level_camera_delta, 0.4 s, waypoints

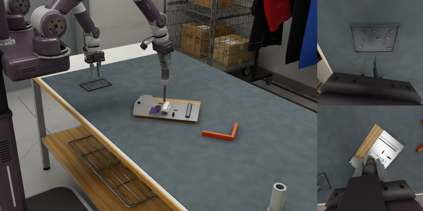R 51 625 1654, 21 97 15, 60 -1 -80, 36. L -307 773 1866, 7 99 -13, 88 0 47, 24. Base. Camera 845, 1 45 89, 100 -2 0

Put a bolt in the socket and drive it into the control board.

R500499500500500500491 L483509521509549503500 B500500500
